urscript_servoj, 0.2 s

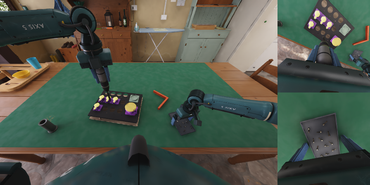R joints 69 58 -94 109 -108 73 -141, 399 -263 14, -1 0 -100, -26 97 0, 110. L joints 116 39 -101 101 -70 91 -105, 448 159 291, 1 0 -100, 26 -97 1, 35. Torso joints 363. Base. Head 0 44. Camera 112 0 535, 72 0 -70, 0 -100 0
servoj([1.2112, 1.0195, -1.6438, 1.9108, -1.8822, 1.2820, -2.4614]) # right
rq_move(0) # right
servoj([2.0178, 0.6823, -1.7707, 1.7558, -1.2191, 1.5899, -1.8383]) # left
rq_move(174) # left
set_torso([0.363])
set_base([0.000, 0.000, 0.0000])
set_head([0.0006, 0.7690])

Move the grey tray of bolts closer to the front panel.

servoj([1.2186, 1.0266, -1.6381, 1.9189, -1.8743, 1.2919, -2.4551]) # right
servoj([2.0200, 0.6822, -1.7691, 1.7554, -1.2174, 1.5922, -1.8379]) # left
rq_move(196) # left
